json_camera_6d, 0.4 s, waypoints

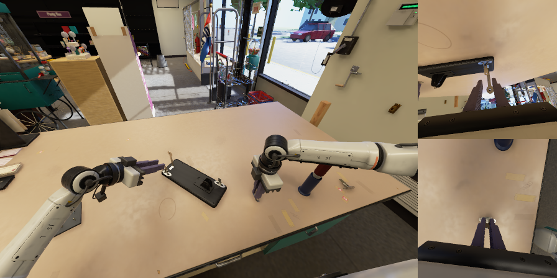R 199 225 576, 1 77 64, 15 63 -76, 12. L -213 109 590, 44 2 90, -84 -34 42, 28. Base. Head -14 40. Camera 566, 0 -77 -64
{"right": {"position": [0.199, 0.225, 0.576], "rotation": [0.989, -0.099, 0.112, 0.150, 0.628, -0.764], "gripper": 0.012}, "left": {"position": [-0.213, 0.109, 0.590], "rotation": [-0.317, 0.939, 0.136, -0.840, -0.344, 0.420], "gripper": 0.028}, "base": [0.000, 0.000, 0.000], "head": [-0.250, 0.692]}

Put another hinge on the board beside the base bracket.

{"right": {"position": [0.172, 0.197, 0.546], "rotation": [0.989, 0.093, -0.117, -0.150, 0.625, -0.766], "gripper": 0.000}, "left": {"position": [-0.213, 0.109, 0.590], "rotation": [-0.317, 0.939, 0.136, -0.840, -0.344, 0.420], "gripper": 0.028}, "base": [0.000, 0.000, 0.000], "head": [-0.250, 0.692]}
